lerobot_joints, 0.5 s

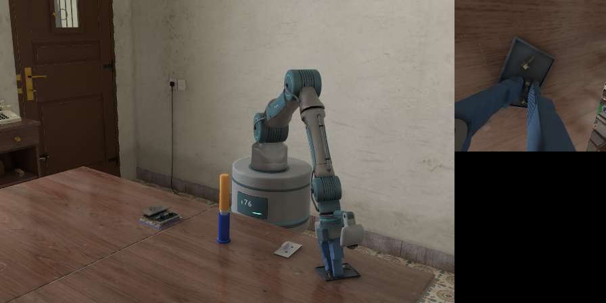R joints -47 52 92 13 20 66, 481 504 775, 16 27 -95, 48 82 31, 16. Torso joints 142. Base. Camera 1752 979 1505, -79 -55 -27, -57 82 1
{"j1.pos": -46.6, "j2.pos": 51.6, "j3.pos": 91.7, "j4.pos": 12.6, "j5.pos": 19.6, "j6.pos": 66.0, "grip.pos": 17, "t1.pos": 141.5, "forward.pos": 0.0, "left.pos": 0.0, "turn_left.pos": 0.0}

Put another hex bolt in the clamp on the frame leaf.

{"j1.pos": -48.2, "j2.pos": 51.4, "j3.pos": 92.7, "j4.pos": 12.4, "j5.pos": 17.7, "j6.pos": 67.6, "grip.pos": 18, "t1.pos": 141.4, "forward.pos": 0.1, "left.pos": -0.2, "turn_left.pos": -0.1}
